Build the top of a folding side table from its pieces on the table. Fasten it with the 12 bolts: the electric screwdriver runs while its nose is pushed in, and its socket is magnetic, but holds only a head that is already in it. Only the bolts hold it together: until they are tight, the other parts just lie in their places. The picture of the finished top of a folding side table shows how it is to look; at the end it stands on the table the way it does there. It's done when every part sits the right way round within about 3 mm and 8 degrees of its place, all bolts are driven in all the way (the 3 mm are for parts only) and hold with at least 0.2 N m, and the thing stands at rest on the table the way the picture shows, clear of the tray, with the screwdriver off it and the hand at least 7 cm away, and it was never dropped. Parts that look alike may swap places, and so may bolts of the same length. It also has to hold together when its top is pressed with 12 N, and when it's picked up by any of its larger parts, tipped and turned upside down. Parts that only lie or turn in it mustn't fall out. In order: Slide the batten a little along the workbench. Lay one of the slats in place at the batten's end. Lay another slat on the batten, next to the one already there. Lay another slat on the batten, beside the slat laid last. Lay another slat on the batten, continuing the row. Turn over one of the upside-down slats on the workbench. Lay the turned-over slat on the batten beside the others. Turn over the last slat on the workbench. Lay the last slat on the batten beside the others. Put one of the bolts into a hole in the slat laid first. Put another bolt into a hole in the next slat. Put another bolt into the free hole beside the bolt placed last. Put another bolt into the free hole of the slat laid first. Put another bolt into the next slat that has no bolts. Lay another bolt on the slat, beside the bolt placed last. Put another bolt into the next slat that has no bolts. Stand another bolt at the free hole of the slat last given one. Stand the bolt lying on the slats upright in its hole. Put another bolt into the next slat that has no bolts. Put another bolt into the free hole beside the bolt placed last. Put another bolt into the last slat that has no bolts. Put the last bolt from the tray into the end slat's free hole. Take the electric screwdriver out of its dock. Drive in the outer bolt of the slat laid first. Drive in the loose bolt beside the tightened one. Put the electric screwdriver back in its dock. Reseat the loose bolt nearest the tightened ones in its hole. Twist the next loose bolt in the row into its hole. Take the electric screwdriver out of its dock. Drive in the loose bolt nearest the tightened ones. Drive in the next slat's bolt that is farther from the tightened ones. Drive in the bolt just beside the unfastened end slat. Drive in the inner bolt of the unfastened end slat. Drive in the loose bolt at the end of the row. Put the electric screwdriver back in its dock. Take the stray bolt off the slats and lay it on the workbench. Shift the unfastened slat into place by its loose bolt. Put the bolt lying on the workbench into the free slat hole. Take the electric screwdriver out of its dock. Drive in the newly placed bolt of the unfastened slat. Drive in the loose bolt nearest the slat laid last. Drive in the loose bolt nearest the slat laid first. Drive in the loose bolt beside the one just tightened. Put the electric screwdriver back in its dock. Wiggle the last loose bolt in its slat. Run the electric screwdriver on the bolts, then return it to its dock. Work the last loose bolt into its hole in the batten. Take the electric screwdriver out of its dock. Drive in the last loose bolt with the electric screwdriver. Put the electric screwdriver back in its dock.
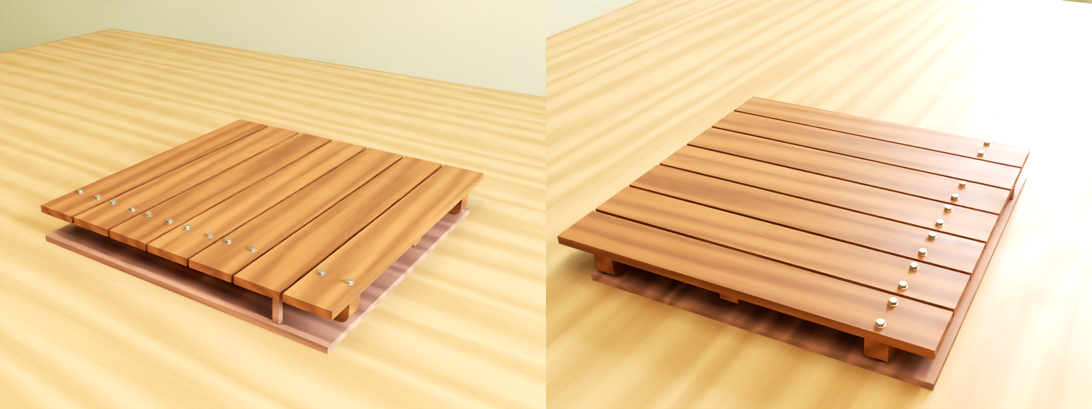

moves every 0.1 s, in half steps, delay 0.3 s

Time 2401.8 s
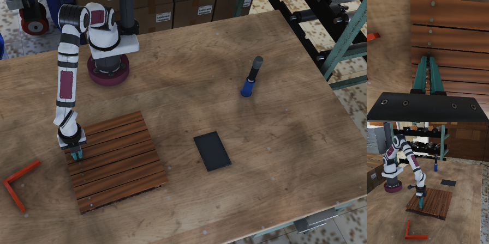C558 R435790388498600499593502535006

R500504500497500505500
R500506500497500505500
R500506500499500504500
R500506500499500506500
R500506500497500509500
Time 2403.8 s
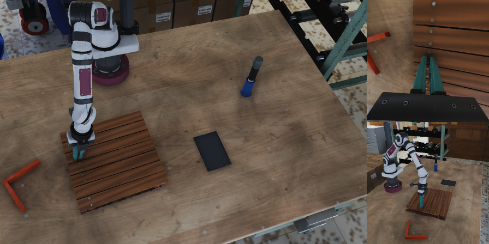C558 R434789388479597492591523535006

R500512500500498502500
hold
hold
hold
hold
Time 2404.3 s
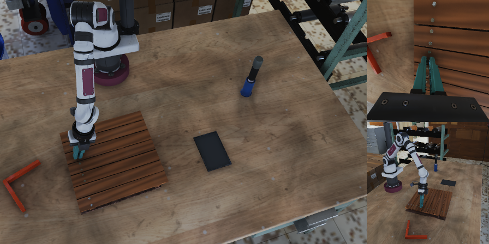C558 R434789388477597491590525535006

R500512500500500500500
R500510500
R500506502
R500504502
R500502502
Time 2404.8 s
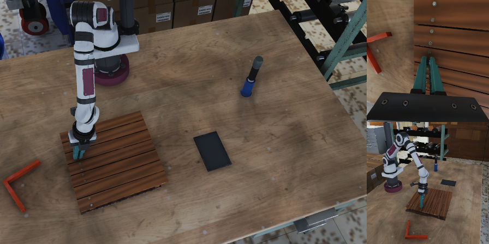C558 R434789388476597491590525535006

hold
hold
hold
hold
hold
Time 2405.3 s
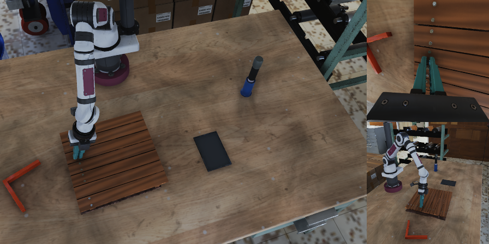C558 R434789388476597491590525535006

R500502502500500500514
R500502500500500500506
hold
hold
hold
